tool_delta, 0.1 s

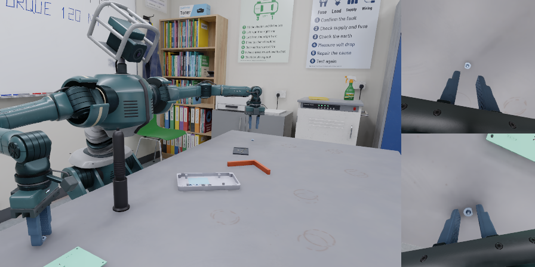R -353 364 541, 1 100 0, 6 0 -100, 30. L 323 293 1559, 0 100 0, 100 0 4, 30. Base. Camera 379, 1 22 98, 100 -2 0

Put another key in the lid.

R500500500500500500470 L500500500 B500500500
